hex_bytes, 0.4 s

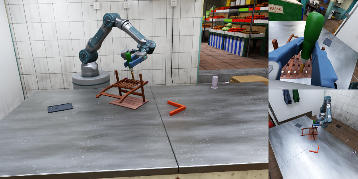R -58 292 1365, -65 33 -69, -73 0 68, 25. Base. Camera 534, -1 32 95, 100 3 0

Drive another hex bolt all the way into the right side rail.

7E77FF91E7F8596802FFF800800800
